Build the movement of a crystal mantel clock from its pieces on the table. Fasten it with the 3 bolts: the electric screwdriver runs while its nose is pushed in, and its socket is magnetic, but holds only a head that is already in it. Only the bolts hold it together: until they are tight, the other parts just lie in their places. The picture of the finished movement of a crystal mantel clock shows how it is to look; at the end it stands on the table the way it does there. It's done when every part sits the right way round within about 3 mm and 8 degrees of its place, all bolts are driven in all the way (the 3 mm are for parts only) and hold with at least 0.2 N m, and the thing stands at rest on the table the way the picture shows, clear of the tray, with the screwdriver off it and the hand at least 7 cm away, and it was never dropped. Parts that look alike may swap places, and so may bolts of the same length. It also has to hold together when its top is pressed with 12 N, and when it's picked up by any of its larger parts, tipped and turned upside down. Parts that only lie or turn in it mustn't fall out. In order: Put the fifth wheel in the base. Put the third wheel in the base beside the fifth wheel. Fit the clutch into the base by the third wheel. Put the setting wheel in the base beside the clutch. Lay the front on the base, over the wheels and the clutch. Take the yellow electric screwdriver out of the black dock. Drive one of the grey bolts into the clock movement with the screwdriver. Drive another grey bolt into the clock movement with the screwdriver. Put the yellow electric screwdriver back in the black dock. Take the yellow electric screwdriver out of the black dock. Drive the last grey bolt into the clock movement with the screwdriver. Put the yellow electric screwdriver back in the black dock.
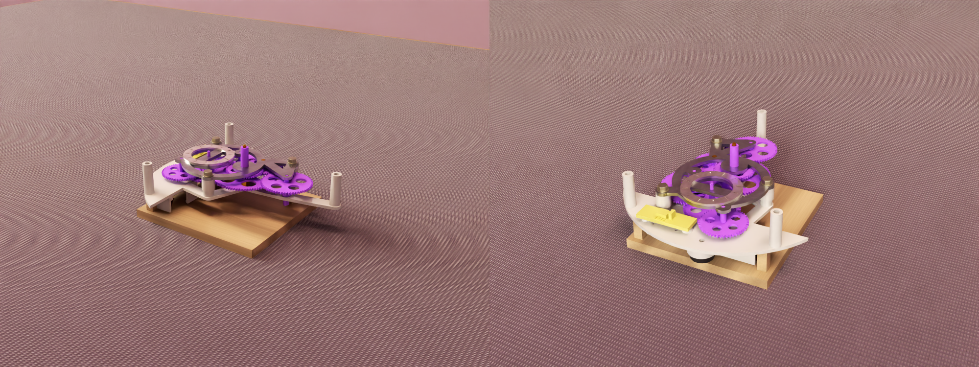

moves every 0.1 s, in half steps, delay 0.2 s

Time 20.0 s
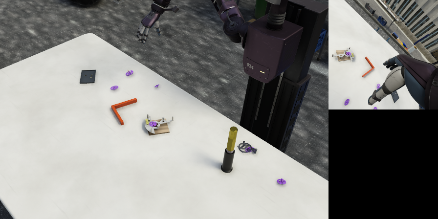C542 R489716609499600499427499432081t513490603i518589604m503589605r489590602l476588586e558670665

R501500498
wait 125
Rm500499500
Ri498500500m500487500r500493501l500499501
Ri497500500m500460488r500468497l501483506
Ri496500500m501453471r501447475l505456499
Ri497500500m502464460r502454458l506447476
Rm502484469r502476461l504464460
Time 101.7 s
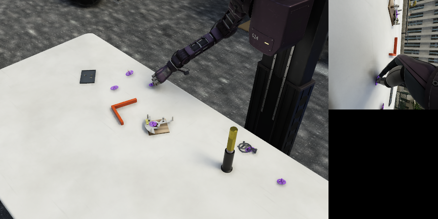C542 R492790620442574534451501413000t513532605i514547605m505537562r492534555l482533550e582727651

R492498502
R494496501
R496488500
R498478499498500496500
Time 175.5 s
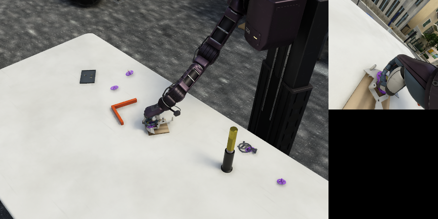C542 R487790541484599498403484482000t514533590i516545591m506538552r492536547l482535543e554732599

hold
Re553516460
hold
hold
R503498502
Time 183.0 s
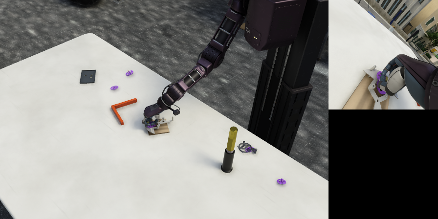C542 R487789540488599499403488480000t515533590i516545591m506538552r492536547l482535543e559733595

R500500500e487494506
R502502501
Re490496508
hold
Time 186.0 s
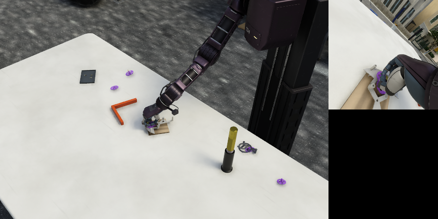C542 R486790541491600500402492480000t514533590i516545591m506538552r492536547l482535543e554731597

R499500497
hold
R498500499
R498500499
hold
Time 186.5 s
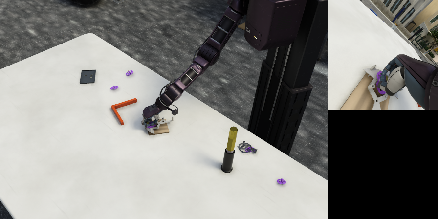C542 R486790541492600500402492480000t514533590i516545591m506538552r492536547l482535543e554731596

hold
hold
hold
R503502499
R504502500501500503500
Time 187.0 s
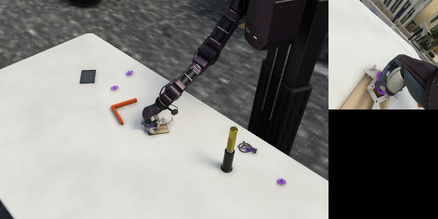C542 R486790541492600500402492480000t514533590i516545591m506538552r492536547l482535543e554731596

R506500499500500507500
R504500500499500509500
R504502500498500511500
hold
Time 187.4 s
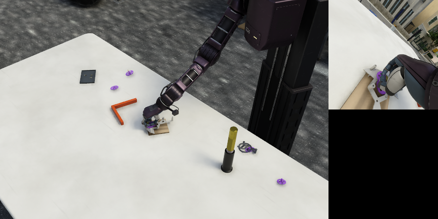C542 R486790541489599500403489479000t514533590i516545591m506538552r492536547l482535543e555731597

hold
hold
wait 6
Re545510462
hold
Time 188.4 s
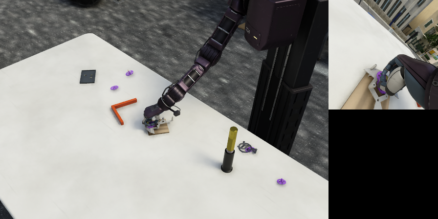C542 R486790541485599499403485480000t514533590i516545591m506538552r492536547l482535543e556733598

R504502500
R502498501
R500494500
R500492500e496502510
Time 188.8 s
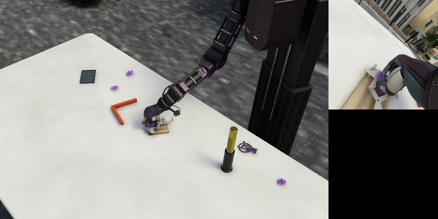C542 R486790541485599499403485480000t515533590i516545591m506538552r492536547l482535543e562734593

hold
R502496501
hold
hold
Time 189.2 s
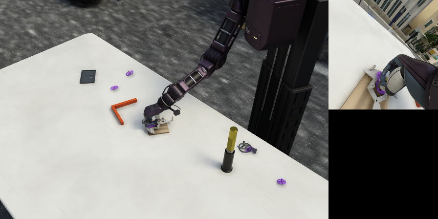C542 R486789541485599500403485480000t515533590i516545591m506538552r492536547l482535543e561734594

hold
hold
hold
hold
hold
hold
hold
hold
hold
hold
R501500498
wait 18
Rt502504499
hold
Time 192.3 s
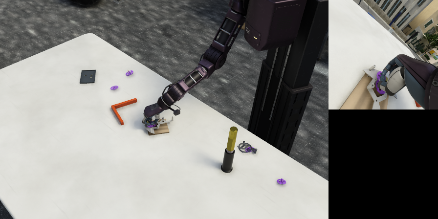C542 R486789541485599499403485480000t515533590i516545591m506538552r492536547l482535543e561734594

hold
Rt501504498
Rt500504498
hold
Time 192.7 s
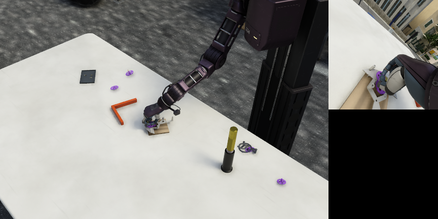C542 R486789541485599499403485480000t516533590i516545591m506538552r492536547l482535543e561734594

hold
hold
hold
hold
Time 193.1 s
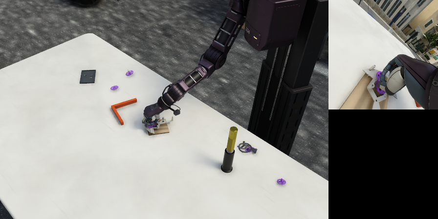C542 R486789541485599499403485480000t515533590i516545591m506538552r492536547l482535543e561734594

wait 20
R501500498499500497500
R501500498500500496500
R502500497501500491500e483490501
R502500497502500489500
Re479490503
R501502498500500496500
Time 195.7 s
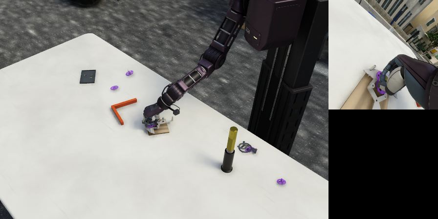C542 R487789540488599499403488479000t515533590i516545591m506538552r492536547l482535543e560733594

Re487496506
R501502498
Rt500504498e491498506
hold
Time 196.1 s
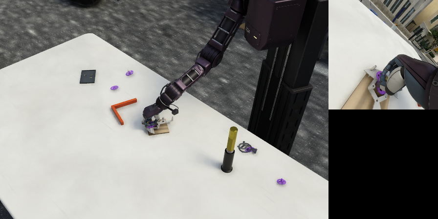C542 R487789540492600500402492480000t515533590i516545591m506538552r492536547l482535543e557732594

Re490498508
hold
R500500500e488496509
hold
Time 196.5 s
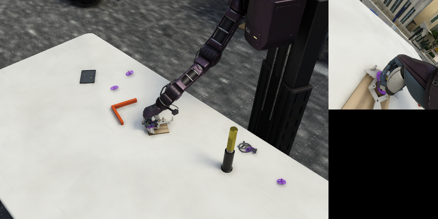C542 R487790540492600500402492480000t515533590i516545591m506538552r492536547l482535543e555731595

R502502501e490496508
hold
hold
hold
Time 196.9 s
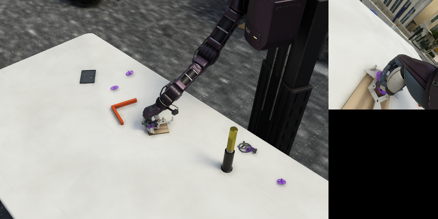C542 R487790540492600500402492480000t515533590i516545591m506538552r492536547l482535543e554731597

hold
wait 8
R500500500
hold
hold
